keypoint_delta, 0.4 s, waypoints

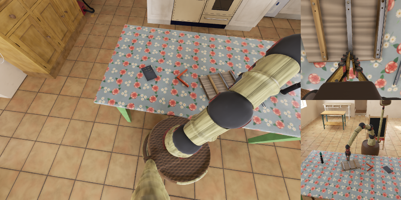R 640 810 447, 1 100 0, 97 -1 22, 7. Base. Camera 1623, 0 91 40, 100 0 0

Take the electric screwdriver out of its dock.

R501493499486500499512500505 B500500500
